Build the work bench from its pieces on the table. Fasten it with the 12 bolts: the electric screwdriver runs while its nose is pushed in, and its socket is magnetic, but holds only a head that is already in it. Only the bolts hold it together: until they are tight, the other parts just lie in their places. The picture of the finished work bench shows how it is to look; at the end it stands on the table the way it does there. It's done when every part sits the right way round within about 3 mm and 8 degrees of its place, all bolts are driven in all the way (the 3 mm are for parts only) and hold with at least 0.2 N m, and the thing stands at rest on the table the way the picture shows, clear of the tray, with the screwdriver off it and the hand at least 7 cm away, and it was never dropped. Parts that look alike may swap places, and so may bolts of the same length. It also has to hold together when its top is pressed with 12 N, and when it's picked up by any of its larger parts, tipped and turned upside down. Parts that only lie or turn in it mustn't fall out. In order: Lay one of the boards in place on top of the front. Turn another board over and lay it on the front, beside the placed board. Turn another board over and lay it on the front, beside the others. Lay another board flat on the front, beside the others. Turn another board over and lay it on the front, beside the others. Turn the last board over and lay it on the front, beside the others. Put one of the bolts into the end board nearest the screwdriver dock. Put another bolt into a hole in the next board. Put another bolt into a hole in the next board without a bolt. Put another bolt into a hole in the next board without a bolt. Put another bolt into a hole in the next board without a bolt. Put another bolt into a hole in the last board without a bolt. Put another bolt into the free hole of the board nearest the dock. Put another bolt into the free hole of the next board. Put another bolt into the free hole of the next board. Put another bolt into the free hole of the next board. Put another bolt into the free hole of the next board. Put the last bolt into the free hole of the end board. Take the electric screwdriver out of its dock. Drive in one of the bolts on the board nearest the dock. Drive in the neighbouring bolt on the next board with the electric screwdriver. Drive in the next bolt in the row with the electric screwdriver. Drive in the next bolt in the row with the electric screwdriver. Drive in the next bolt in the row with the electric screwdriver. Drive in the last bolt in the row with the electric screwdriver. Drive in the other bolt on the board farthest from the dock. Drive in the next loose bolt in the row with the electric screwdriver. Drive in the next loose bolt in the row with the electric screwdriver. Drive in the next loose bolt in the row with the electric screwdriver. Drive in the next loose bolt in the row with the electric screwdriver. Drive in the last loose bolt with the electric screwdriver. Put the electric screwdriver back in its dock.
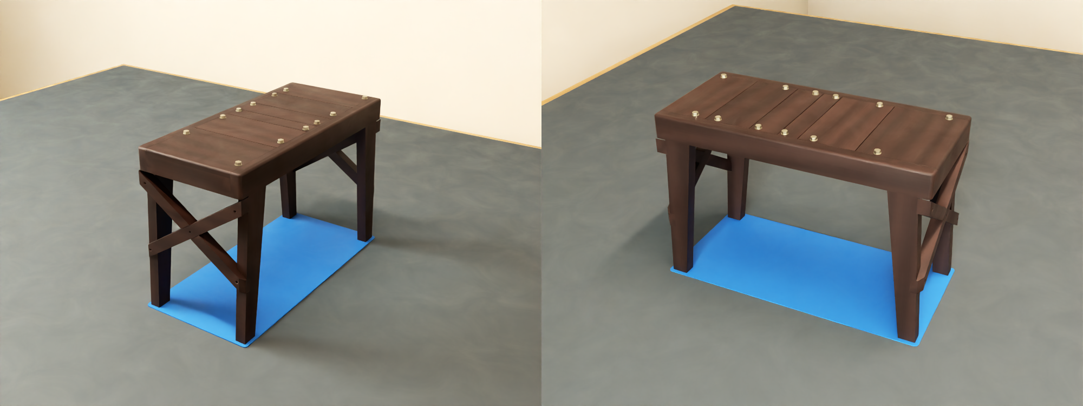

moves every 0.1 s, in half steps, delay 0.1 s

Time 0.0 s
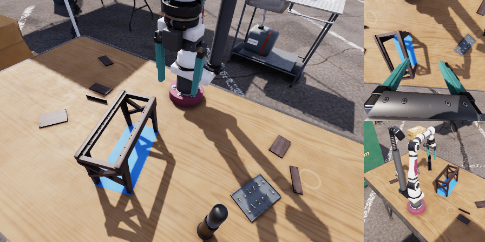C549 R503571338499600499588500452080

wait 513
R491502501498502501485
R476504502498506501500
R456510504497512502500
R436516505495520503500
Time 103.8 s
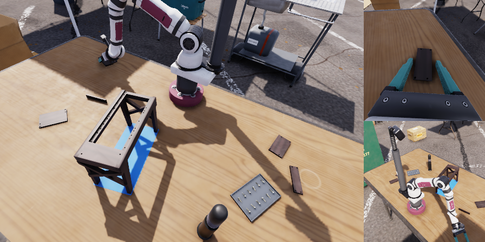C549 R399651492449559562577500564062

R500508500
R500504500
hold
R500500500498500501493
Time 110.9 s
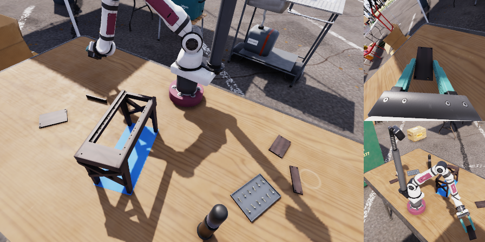C549 R395626467444549566579557525046

R501466414463534549500
R506470414462532547500
R507474415462532547500
R511480418461534545500
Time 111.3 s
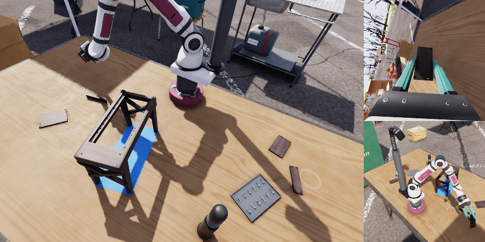C549 R395619448443547568554583488046

R513484419460534543500
R515488422458536543500
R519490425457538541500
R525494423457540541500
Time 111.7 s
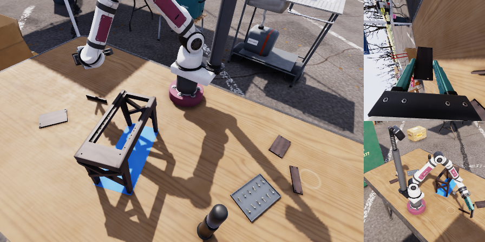C549 R398615430445548569516587453046

R527496422456542539500
R529500426456542537500
R531504429457544534500
R534508434459546533500
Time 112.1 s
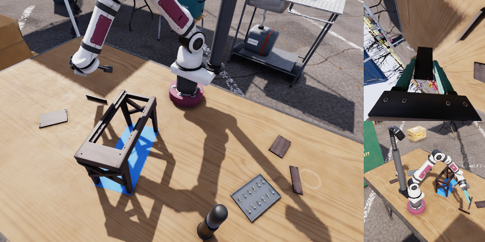C549 R405614412452555568469562428046

R536512438460548530500
R537516440460550527500
R539522443461552525500
R538530446465556523500
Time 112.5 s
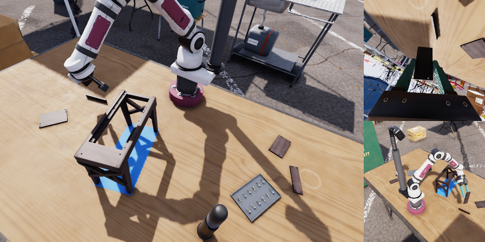C549 R413617398464566566432529433046

R539538448469558518500
R538548450472560516500
R535558457476558514500
R528564465482552508500
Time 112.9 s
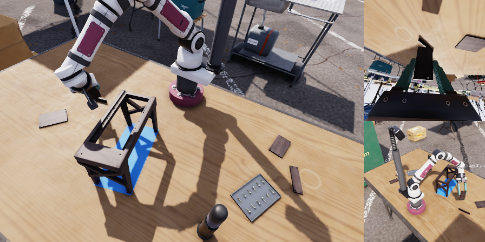C549 R421626387482576563406506466046

R520562475486540503500
R510550485492524502500
R503536494497510502500
R501522497
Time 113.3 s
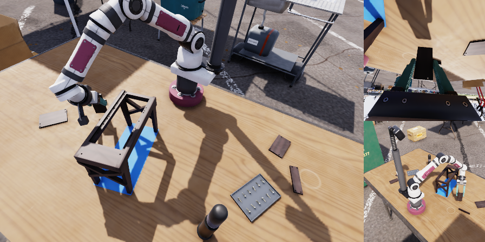C549 R425636383495580560401501490046

R502512499
hold
hold
hold
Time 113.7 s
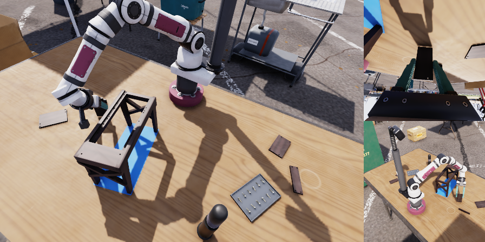C549 R425640382495580559400501491046

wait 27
R500502500
R500504500
R500506500
hold
R500504500
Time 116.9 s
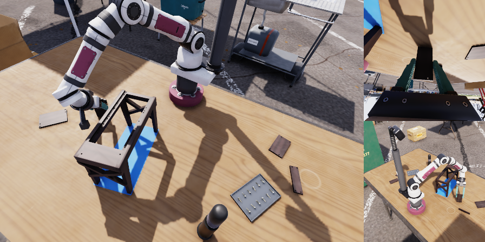C549 R425641382495580560400501491046

R500504500
R500504500
R500506500
R500500500
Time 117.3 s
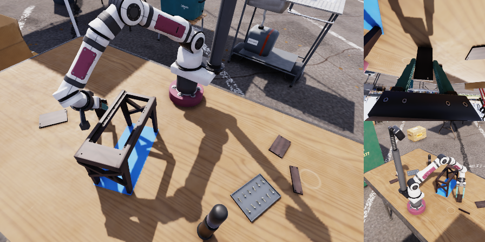C549 R425641382495580560400501491046

hold
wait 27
R500500500500500500516
hold
hold
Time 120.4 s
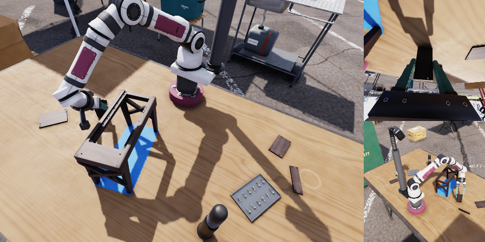C549 R425641382495580559400501491046

hold
hold
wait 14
R500498500
R500494496
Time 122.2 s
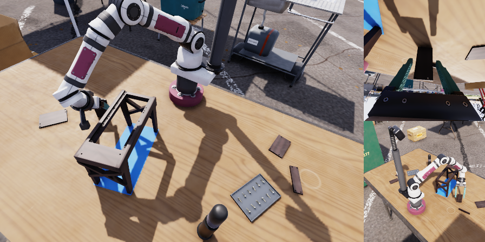C549 R425641382495580559400501491062

R501486490
R502476483
R501466478497498499500
R501454481495500499500
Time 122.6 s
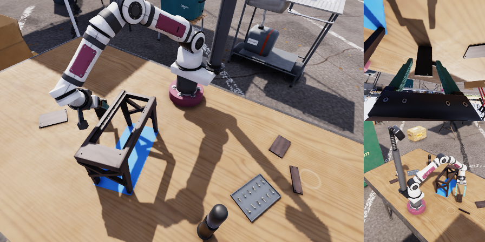C549 R425636379495581559400501490062

R502440487490502494500
R500424496481502490500
R498414504471502486500
R499418510465500479500
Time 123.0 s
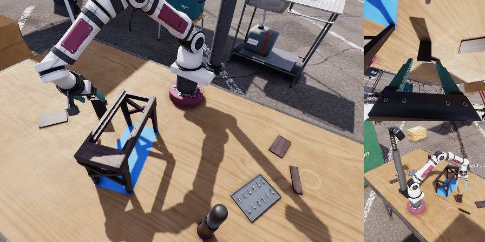C549 R425622377499587549401504491062

R499428514459498473500
R499446519454496469500
R499468522452494468500
R497486523446492466500
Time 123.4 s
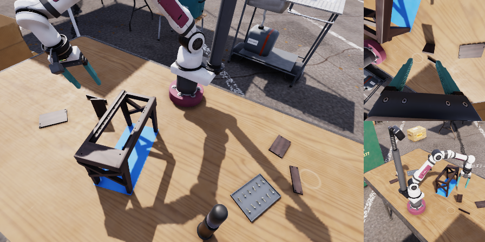C549 R425608381517597519403520484062

R499502522442490467500
R499516522439492470500
R499524522439496475500
R500530521440498479500
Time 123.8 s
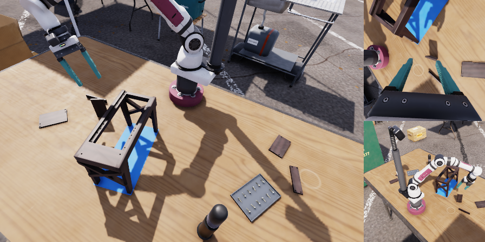C549 R425609386540589478411531466062

R499532519440502484500
R500536516439506486500
R499538514441512490500
R498540513446516494500
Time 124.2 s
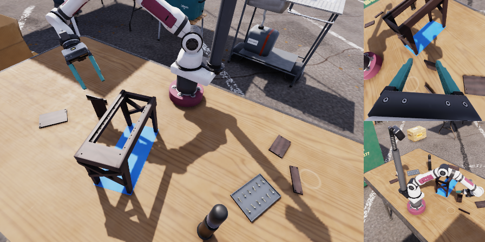C549 R425617389548564440413523456062

R498540513450518497500
R500542512451524498500
R500544512452530500500
R501546513453534502500
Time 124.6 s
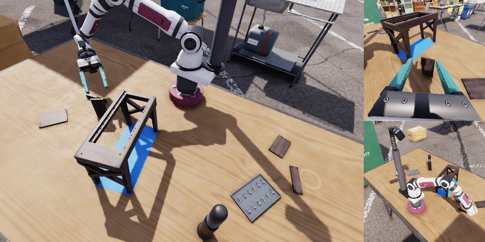C549 R424626392537534413407509464062

R501544513457534502500
R500540507465532504500
R501532497476526502500
R502520487487516501500
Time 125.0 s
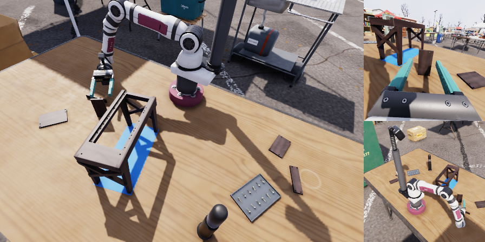C549 R424636394511504401401499489062

R502512480494508501500
R501504481
R502500487
hold
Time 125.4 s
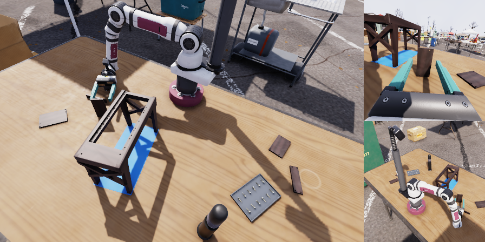C549 R425637390508501400400499492062

R499500498
hold
R500500500
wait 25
R500500496
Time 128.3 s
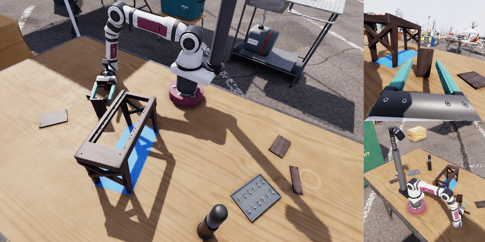C549 R425637390508501400400499492062

R500500488
R500502484
R502502483502498499500
R501500486
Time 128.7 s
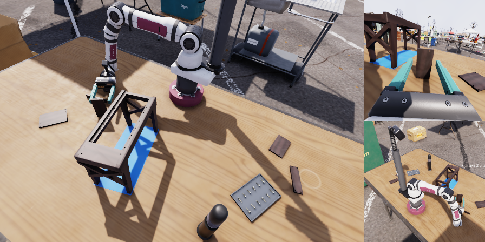C549 R425637387508501400400499492062

R500500488
R500500488
R499500491
R500500493
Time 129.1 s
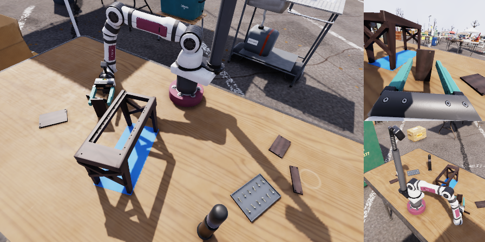C549 R425637385509502400400499491062

hold
R501498497
R500498500500500500493
hold
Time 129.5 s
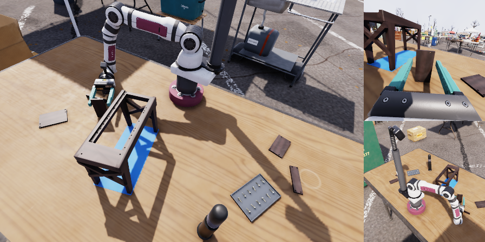C549 R425637384509502400400499491062

hold
R500500500500500500493
R500500500500500500493
R500500500500500500493
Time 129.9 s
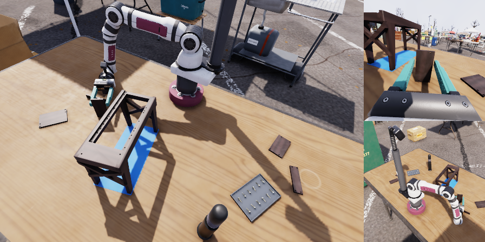C549 R425637384509502400400499491048

R500500500500500500493
hold
hold
R500500500500500500493
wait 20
R500498500
R499490498500498500500
R500478493504494502500
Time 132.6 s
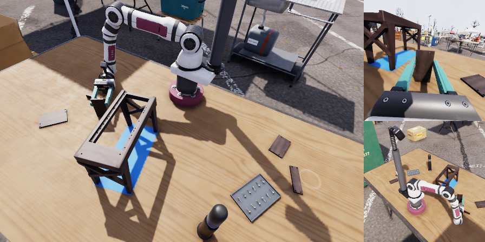C549 R425637384509502400400499491047

R504466484508484507500
R507456473516472512500
R509452463523462517500
R512452456528458521500
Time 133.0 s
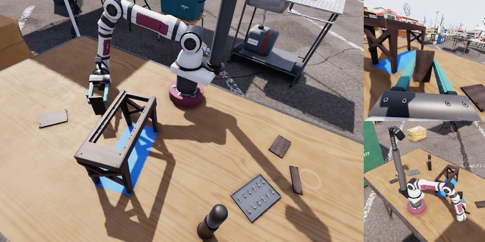C549 R426630380520510403402495479047

R514456455528460521500
R517456453528464521500
R518456451529466523500
R520456450530466524500
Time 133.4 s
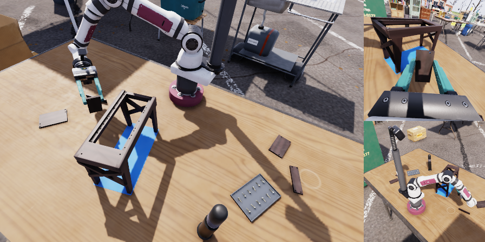C549 R429619369546539420417489446047

R524458449529468527500
R525460447528470528500
R526460446528472528500
R528462445528474528500
